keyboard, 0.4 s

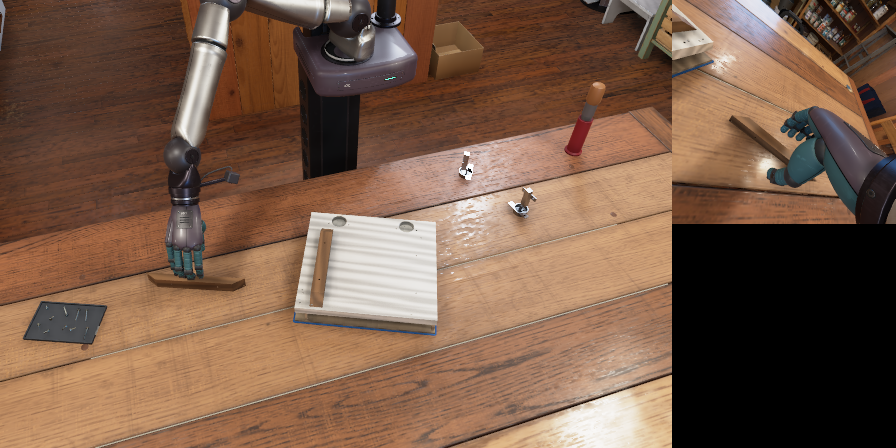R -292 1018 822, 0 100 0, 5 0 -100, 61, tips 15 9 125, 21 85 125, 4 85 126, -13 86 121, -28 88 109. Base. Camera 1087, 1 74 68, 100 -1 0

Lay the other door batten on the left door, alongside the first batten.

> f14
